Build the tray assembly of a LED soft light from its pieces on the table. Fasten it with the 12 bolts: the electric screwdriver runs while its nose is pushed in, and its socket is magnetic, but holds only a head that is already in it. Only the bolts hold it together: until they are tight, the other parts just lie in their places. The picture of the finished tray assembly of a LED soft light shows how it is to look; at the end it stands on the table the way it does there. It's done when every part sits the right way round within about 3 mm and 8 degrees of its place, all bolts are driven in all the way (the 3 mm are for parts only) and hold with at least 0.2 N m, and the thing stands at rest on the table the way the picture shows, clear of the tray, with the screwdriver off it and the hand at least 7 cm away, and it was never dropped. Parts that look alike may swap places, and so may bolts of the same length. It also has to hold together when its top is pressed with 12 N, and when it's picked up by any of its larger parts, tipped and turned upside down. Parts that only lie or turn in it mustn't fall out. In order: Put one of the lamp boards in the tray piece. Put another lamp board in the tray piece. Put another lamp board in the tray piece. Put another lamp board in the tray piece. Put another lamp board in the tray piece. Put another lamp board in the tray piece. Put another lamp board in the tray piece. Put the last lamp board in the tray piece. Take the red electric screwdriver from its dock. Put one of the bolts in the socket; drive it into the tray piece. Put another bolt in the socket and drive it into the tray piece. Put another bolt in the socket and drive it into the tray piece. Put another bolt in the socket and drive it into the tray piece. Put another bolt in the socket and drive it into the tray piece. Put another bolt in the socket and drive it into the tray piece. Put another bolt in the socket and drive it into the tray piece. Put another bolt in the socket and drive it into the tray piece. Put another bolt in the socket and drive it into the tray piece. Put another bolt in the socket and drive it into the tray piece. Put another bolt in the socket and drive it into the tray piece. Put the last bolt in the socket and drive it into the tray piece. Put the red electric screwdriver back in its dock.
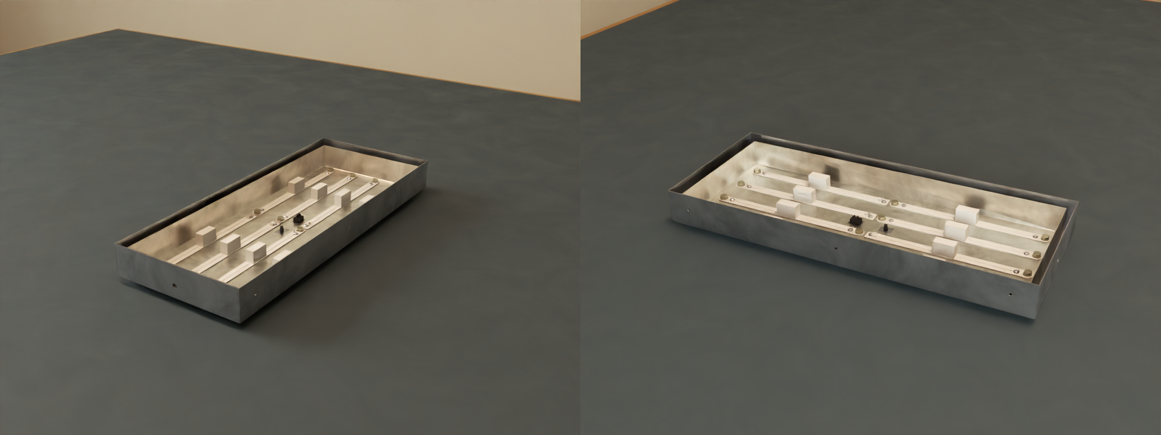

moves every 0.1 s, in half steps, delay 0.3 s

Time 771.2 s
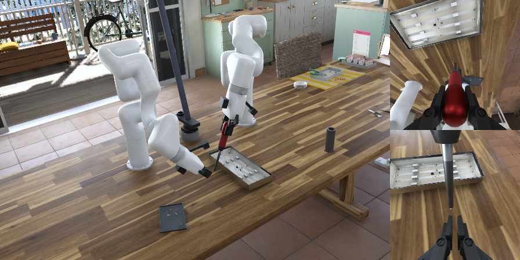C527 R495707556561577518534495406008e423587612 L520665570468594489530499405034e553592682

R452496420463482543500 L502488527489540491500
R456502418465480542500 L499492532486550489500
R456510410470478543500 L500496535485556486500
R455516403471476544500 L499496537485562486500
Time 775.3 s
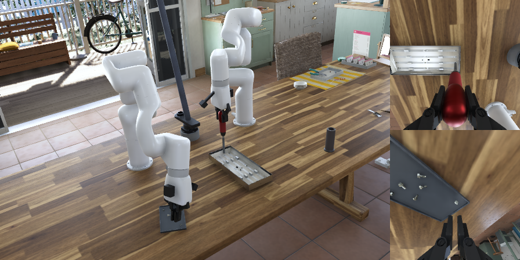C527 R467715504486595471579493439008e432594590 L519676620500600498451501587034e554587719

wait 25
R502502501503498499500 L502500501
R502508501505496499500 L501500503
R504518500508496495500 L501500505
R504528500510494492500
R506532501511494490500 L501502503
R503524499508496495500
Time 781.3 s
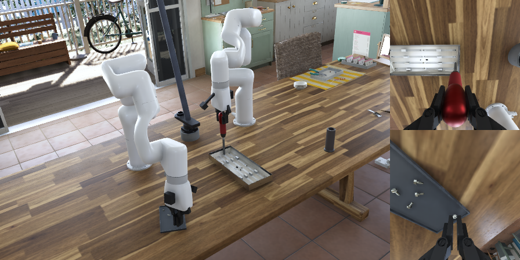C527 R468721504493598479582494443006e431597585 L520678621500600498451501587034e554587719

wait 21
R497500501501506498500 L501500498
R497500501503514499500 L501502498
R498500503503528499500
R500498507504542500500 L501502498
R498500508506552501500 L503502499
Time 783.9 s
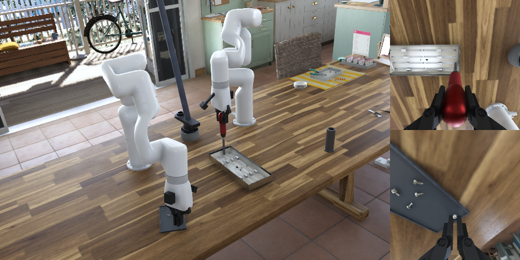C527 R468721504493598480581494441006e431597585 L520678621500600498451501587034e554587719

R499498506506558501500 L503502502
R498500511505558503500 L503502507
R499498509504556505500 L502502508
R500500507501546505500 L500502504
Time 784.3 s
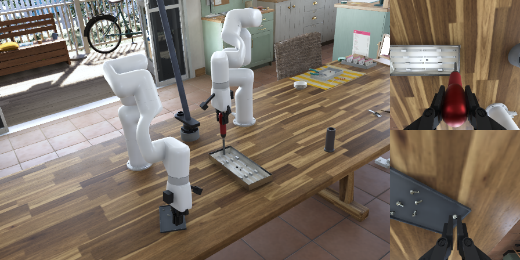C527 R468720505488598486560496420006e433597585 L520679621500600499451501587034e554587719

R501506505501534505500 L498502499
R499510502501518503500 L495502497
R498512499 L496502495
R503508499500500500500 L499502497
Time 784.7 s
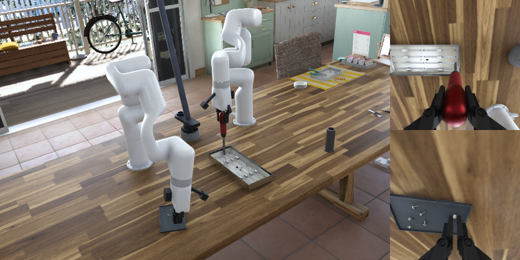C527 R468720507481598495521499402006e437599583 L520679622499600497451502587034e555587720

R501506503500500500504 L503502499
R500500500500500500500 L506502501
L507502500
hold
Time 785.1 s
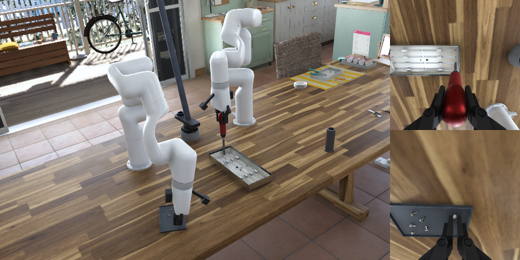C527 R468723507479598497516500401006e438600582 L520679621500600498451501587034e554587719

L500500500
R498502499501496498500 L496500502
R497502498500488496500
R495504497501484494500 L499500502
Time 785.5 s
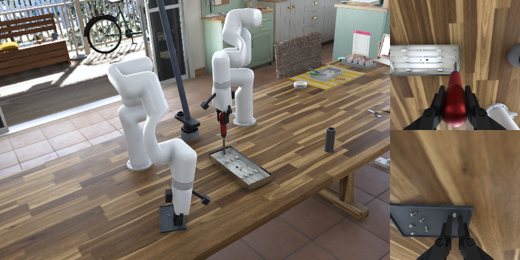C527 R467723507479598497516500401010e438600582 L520679621498600498451501587034e555587719

R498504496502484492500
R495504497500488496500
R496504500
hold
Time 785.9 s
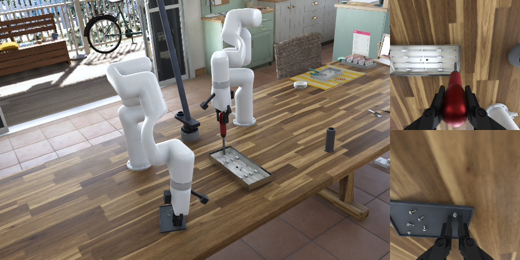C527 R467723506483598496524500403010e436599582 L520679621499600498451502587034e555587720

hold
hold
hold
hold
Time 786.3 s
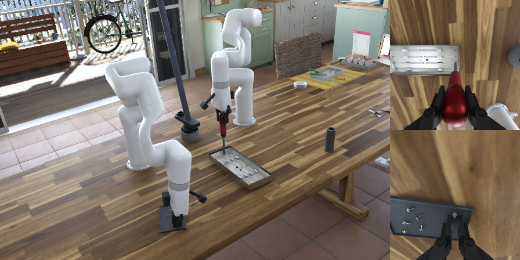C527 R466724506485599495528500404010e435599582 L520679621500600498451502587034e555587720

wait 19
L500504500
L500508500
L501510503
L501510503
L501512503
hold
hold
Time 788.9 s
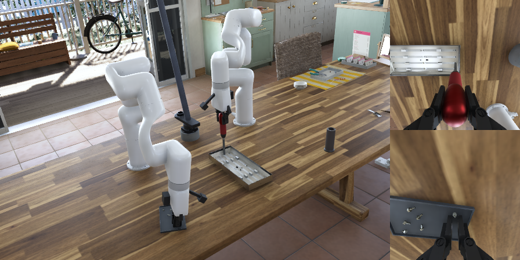C527 R466724506485599495528500404010e435599582 L520679621500600498451502587034e554587719

hold
hold
hold
hold
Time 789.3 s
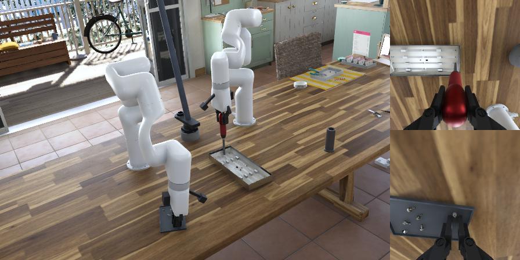C527 R466724506485599495528500404010e435599582 L520679621500600498451502587034e554587719

hold
hold
L503508502
hold
